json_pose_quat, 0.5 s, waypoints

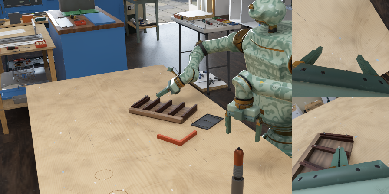R 547 -379 821, 76 -35 -55, -42 -91 0, 2. L 472 330 902, 0 0 -100, -50 86 0, 110. Base. Camera 1199 1435 1598, -28 -88 -38, -94 32 -6
{"right": {"position": [0.547, -0.379, 0.821], "rotation": [0.101, 0.859, -0.192, 0.463], "gripper": 0.002}, "left": {"position": [0.472, 0.330, 0.902], "rotation": [0.000, 0.261, -0.965, -0.002], "gripper": 0.110}, "base": [0.000, 0.000, 0.000]}

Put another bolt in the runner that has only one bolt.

{"right": {"position": [0.547, -0.379, 0.816], "gripper": 0.000}, "left": {"rotation": [-0.004, 0.262, -0.965, -0.001]}}
